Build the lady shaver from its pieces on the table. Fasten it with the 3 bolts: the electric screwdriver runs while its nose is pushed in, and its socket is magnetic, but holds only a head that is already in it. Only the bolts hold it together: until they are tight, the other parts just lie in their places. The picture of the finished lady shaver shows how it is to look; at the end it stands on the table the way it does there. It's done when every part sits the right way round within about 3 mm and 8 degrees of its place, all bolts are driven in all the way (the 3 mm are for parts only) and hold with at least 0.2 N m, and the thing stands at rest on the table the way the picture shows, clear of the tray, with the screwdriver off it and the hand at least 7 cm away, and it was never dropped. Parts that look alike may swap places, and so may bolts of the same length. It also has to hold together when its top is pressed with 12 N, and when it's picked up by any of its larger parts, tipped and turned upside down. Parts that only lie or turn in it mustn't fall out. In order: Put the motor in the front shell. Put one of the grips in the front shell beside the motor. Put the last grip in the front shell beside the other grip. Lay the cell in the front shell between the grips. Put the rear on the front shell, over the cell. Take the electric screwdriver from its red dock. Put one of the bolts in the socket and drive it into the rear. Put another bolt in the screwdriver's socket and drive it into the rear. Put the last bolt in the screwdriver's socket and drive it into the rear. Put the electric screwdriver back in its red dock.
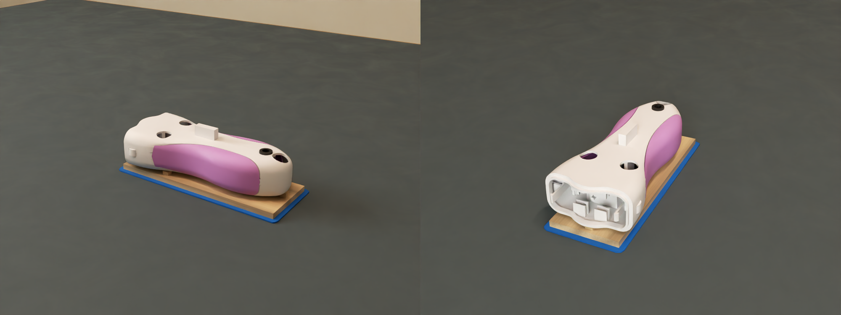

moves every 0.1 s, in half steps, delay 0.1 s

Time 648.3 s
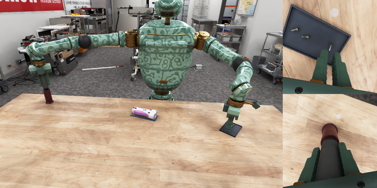C526 R349609497500600500590500544032e405549542 L609632426500600500452500412010e642571490

L500516500
L500512500
L500508500
L500506500
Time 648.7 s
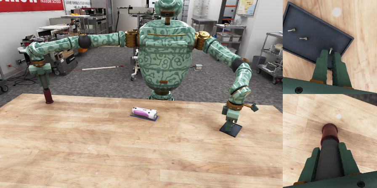C526 R349609497500600500590500544032e405549542 L609636426500600500454500411010e641572490

hold
L500502502
L500500502500500500497
hold
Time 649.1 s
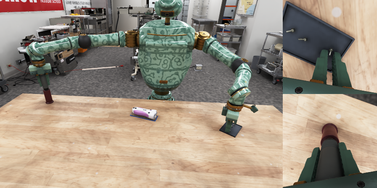C526 R349609497500600500590500544032e405549542 L609637426500600500453500412010e641573490

hold
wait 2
L502500500
L503500497
L503502497
